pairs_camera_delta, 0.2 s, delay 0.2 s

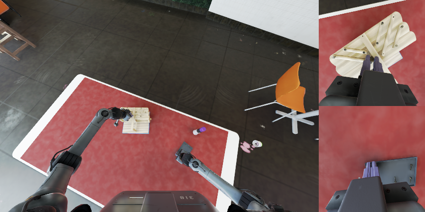R 162 427 941, -17 24 96, 59 -76 29, 3. L -247 80 913, 22 13 97, 71 66 -25, 13. Base. Head 0 69. Camera 1050, 0 -36 -93

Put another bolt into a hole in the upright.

R: position x=+0 y=+2 z=+2 rotation rx=+0.0 ry=-0.4 rz=+0.2 grip=-3 | L: position x=-1 y=+0 z=+0 rotation rx=+0.1 ry=+0.0 rz=-0.1 | base forward=+0 left=+0 turn_left=+0.0 | head pan=+0.1 tilt=+0.0
